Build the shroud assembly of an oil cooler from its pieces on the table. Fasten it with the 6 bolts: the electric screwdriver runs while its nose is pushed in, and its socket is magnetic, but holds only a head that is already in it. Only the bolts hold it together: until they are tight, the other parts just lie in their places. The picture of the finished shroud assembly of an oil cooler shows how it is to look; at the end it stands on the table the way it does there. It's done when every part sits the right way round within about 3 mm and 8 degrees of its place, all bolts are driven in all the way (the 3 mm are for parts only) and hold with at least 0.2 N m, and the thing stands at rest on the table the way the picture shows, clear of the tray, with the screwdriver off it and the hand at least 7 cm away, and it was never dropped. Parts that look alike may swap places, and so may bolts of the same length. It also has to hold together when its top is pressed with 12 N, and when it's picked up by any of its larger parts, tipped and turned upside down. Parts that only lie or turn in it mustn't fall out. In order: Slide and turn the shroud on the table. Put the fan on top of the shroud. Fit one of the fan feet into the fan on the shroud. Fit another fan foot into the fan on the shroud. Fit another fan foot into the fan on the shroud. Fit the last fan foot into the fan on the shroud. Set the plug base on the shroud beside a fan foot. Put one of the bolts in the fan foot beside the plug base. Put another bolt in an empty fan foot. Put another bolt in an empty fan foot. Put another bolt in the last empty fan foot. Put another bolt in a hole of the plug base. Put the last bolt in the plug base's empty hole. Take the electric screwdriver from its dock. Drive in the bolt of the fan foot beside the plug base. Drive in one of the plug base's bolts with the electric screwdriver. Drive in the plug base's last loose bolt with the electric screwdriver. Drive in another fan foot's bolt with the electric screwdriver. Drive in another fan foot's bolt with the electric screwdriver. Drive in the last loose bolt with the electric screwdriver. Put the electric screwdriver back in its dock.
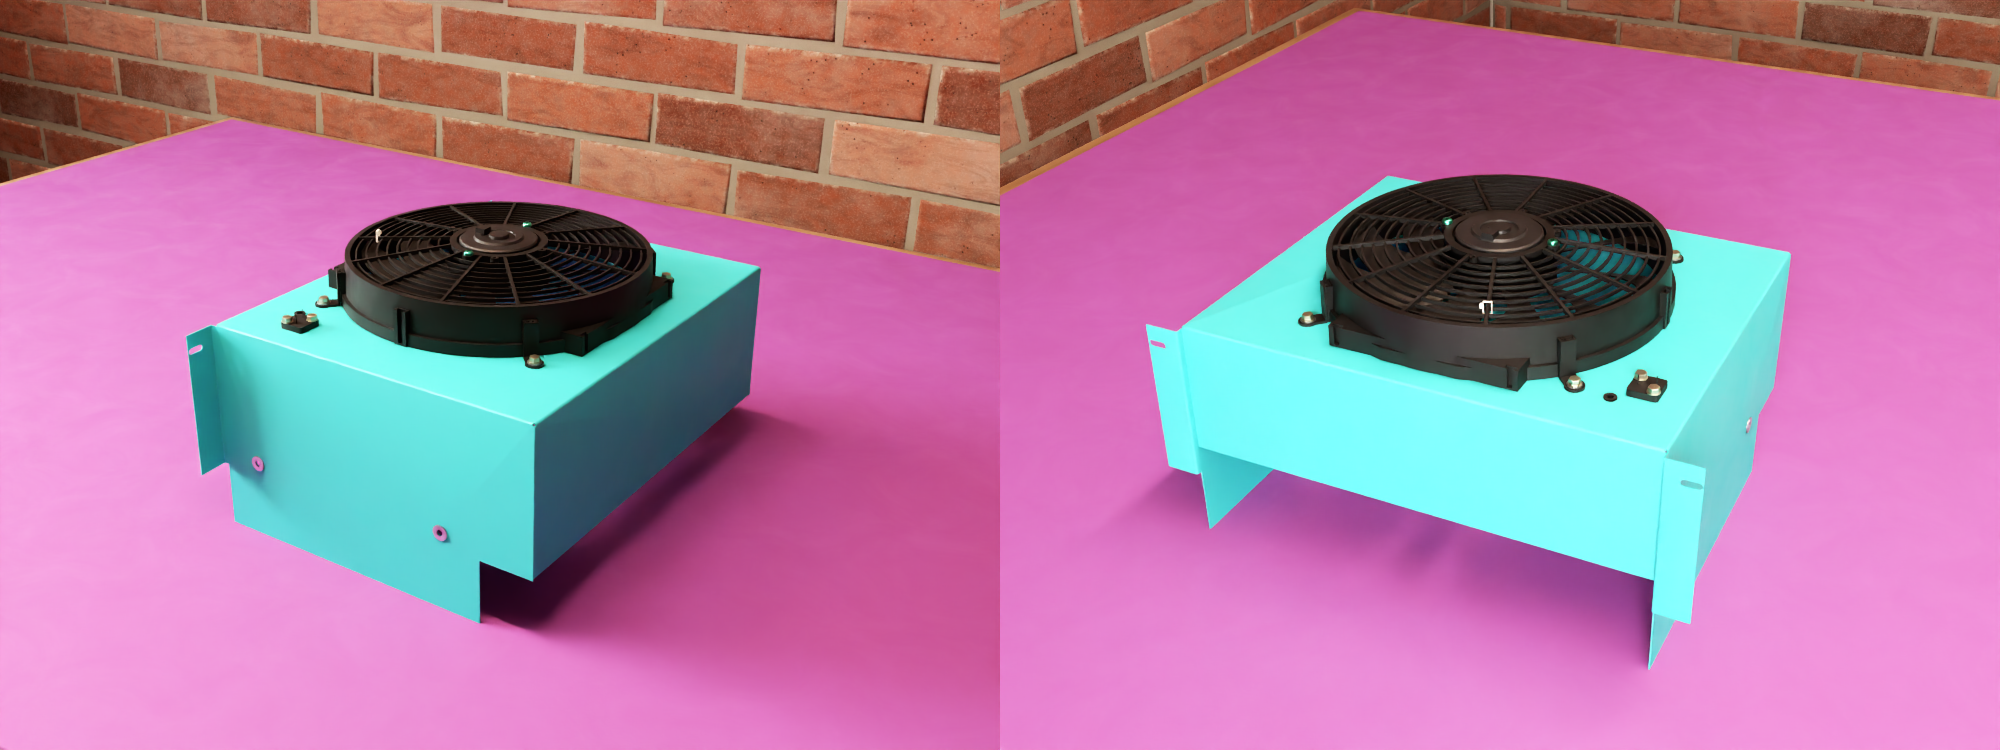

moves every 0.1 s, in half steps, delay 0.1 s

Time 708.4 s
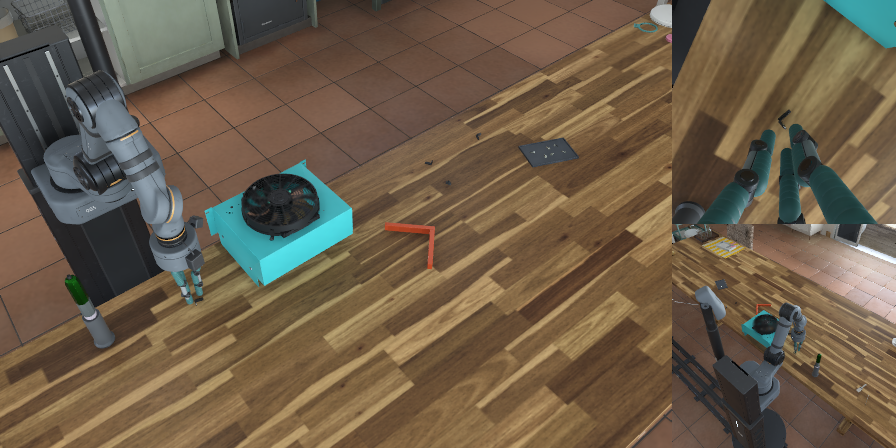C546 R398788474499600500593501537020e373667500

hold
hold
hold
hold
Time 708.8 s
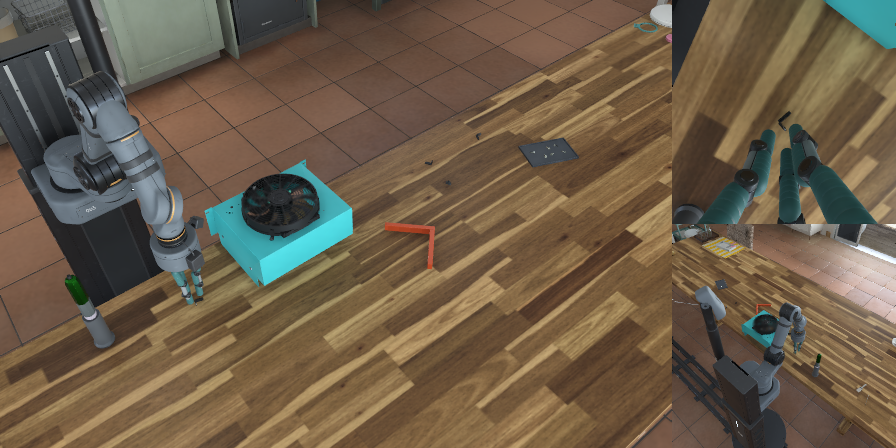C546 R398788474500600500593500537020e373668500

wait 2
R504502503
R507508507
R514518516500498500500
R521530523
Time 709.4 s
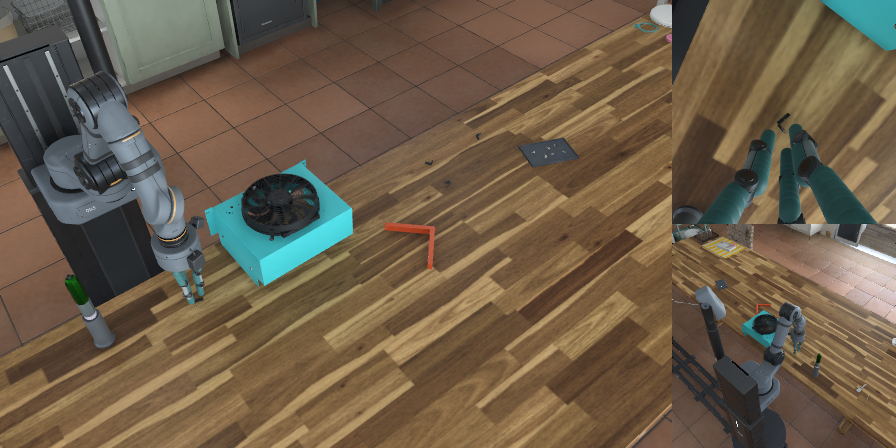C546 R399789475500600500593500537020e374668500

R519534523500498500500
R510530514
R501520504
R500512500
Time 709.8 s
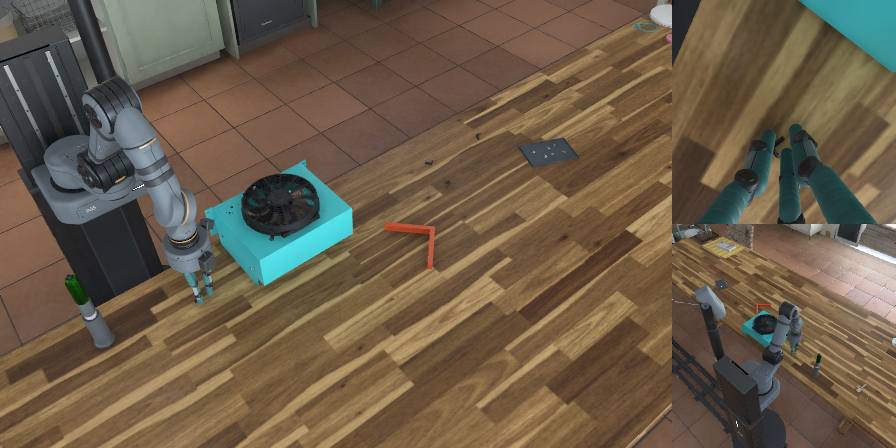C546 R402796479499600500592501538020e380671499

R500508500
hold
hold
hold
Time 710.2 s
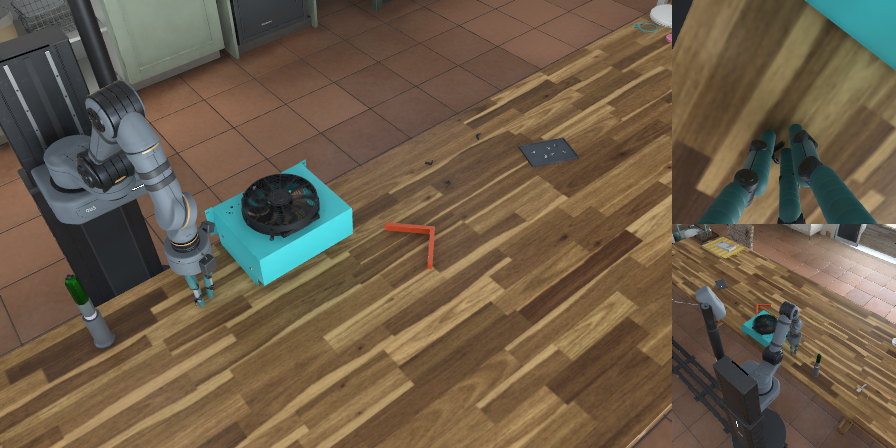C546 R402798479500600500592500538020e381672498

R500500500498500500486
hold
hold
hold
R500500500
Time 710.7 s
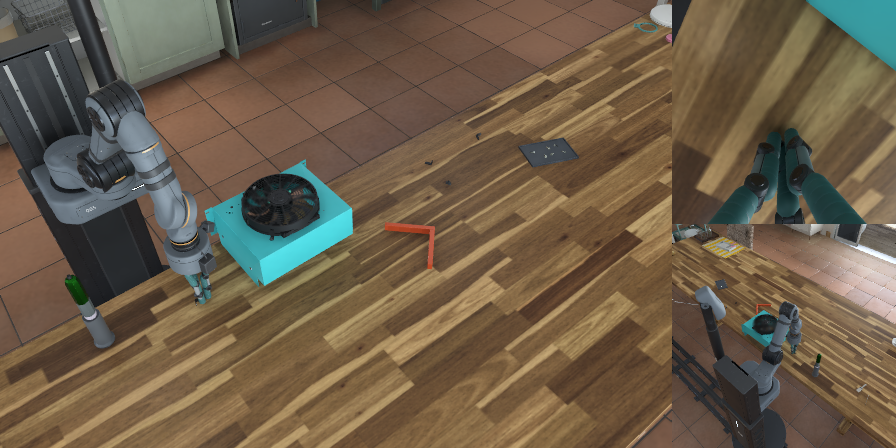C546 R402798479500600499592500538006e381672498

hold
hold
R500500500500500500507
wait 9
R500492498
R500480498
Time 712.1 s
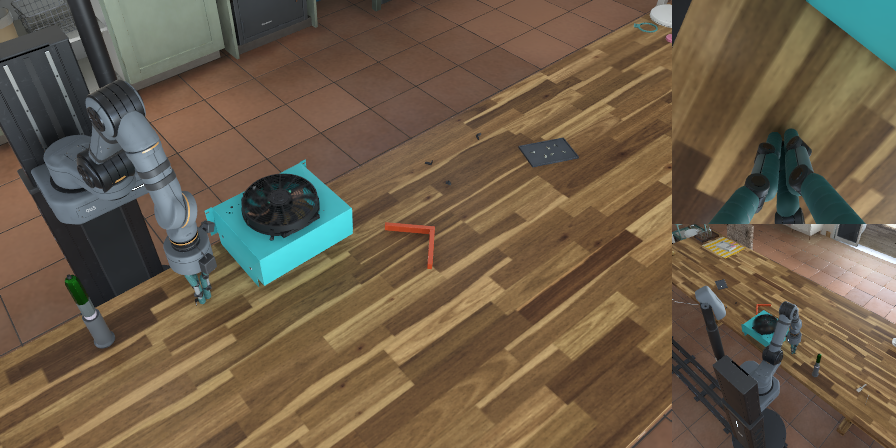C546 R402797479500600499592500538006e381672498

R508466499505498495500
R520454503508498489500
R529452507518496476500
R539454508528492462500
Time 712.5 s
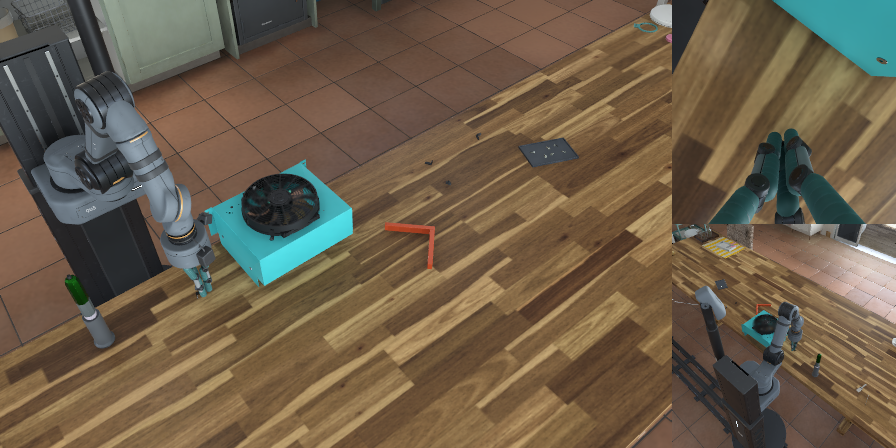C546 R405789480506600503592494539006e376669501

R548454505534490451500
R554450504535490447500
R558446507533492446500
R559444509533492446500
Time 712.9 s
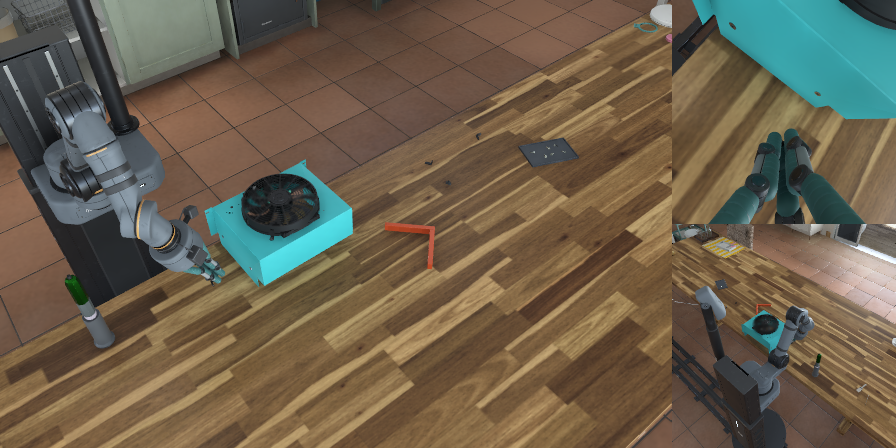C546 R415779481536589527580455540006e365668492

R555444509533492444500
R554444506531494444500
R552444504531496444500
R550446506531498444500
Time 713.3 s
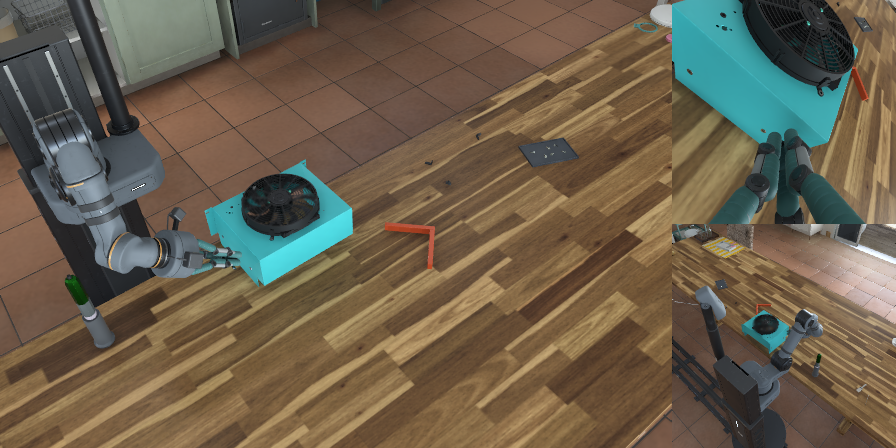C546 R427767484564560548553420529006e361673479

R547450507529498444500
R542454505529498446500
R536468502525498455500
R530486501517498468500
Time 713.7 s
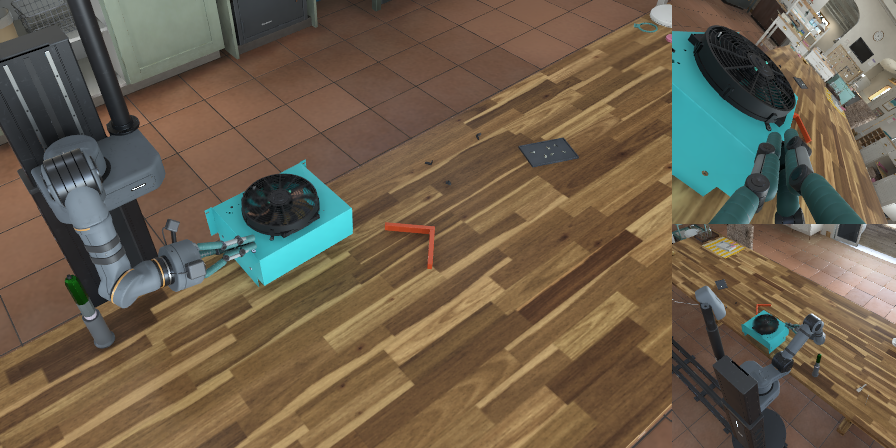C546 R436756485579520558517402511006e364687465

R520506501509500481500
R508522503
R500522502
R498516500
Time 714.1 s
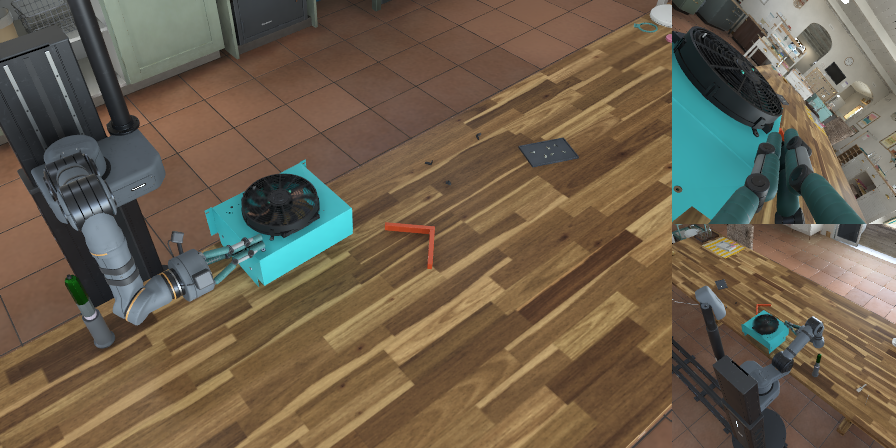C546 R440758486580507560505400505006e369698460

hold
hold
hold
R500502500
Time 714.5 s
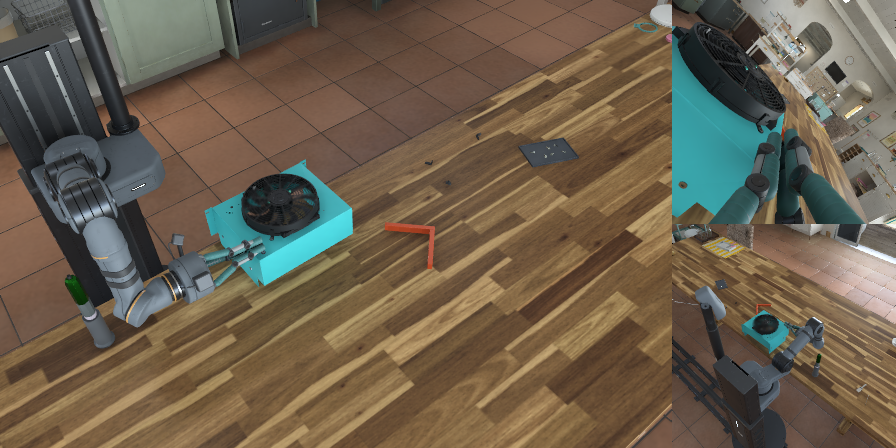C546 R440759485580507560505400505006e369699459

hold
R500500500
hold
hold
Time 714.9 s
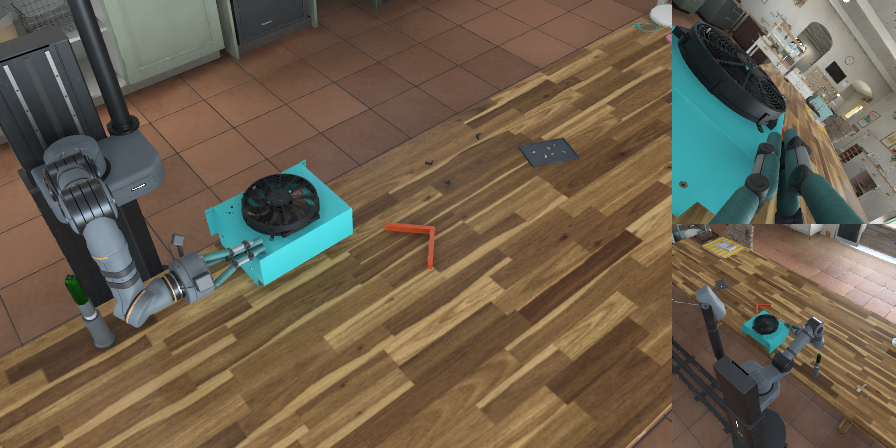C546 R440759485580507560505400505006e369699459

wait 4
R500502498
R502506498
R502506498
R502504498
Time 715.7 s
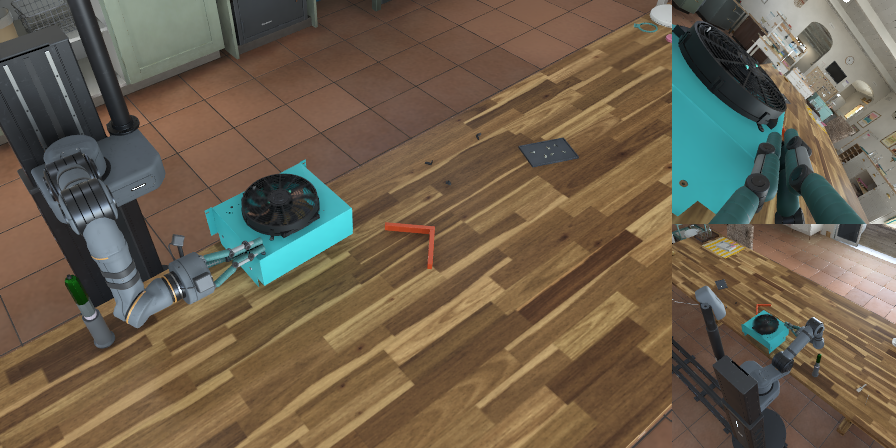C546 R440760485580507560505400505006e370700459

R500504500
R500504500
R500504500
R500504500
